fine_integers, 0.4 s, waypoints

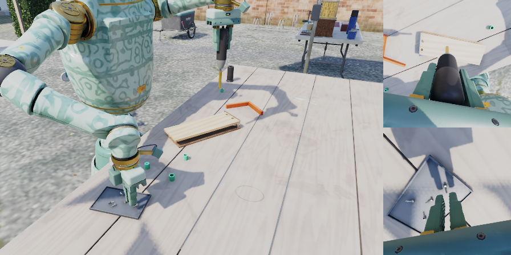R 412 -442 37, 0 0 -100, 90 -43 0, 9. L 478 45 362, 0 0 -100, -58 -81 0, 36. Base. Camera 813 -886 577, -38 79 -48, 90 44 0
41194,-44194,3743,26568,16761,-58,904,47759,4490,36221,29900,-9558,-59,3579,0,0,0

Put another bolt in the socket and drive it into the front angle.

41057,-44112,1255,26952,16094,-100,952,47736,4485,36344,29899,-9558,-55,2583,-2,-18,-1
